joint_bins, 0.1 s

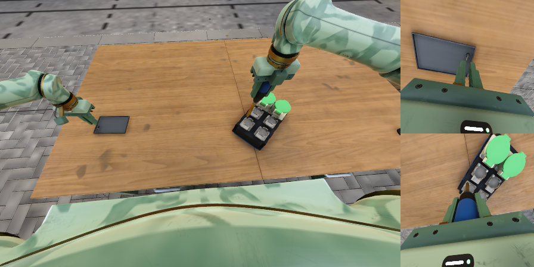R joints 89 53 -80 113 124 -116 97, 459 -243 211, 2 0 -100, 0 -100 0, 36. L joints 92 58 -114 76 -106 73 172, 507 450 48, -1 1 -100, 8 100 1, 9. Torso joints 306. Base. Camera 142 -6 561, 45 -4 -89, -9 -100 0

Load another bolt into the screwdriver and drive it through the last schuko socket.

127 128 128 128 126 129 127 61 128 128 128 128 128 128 128 22 128 128 128 128
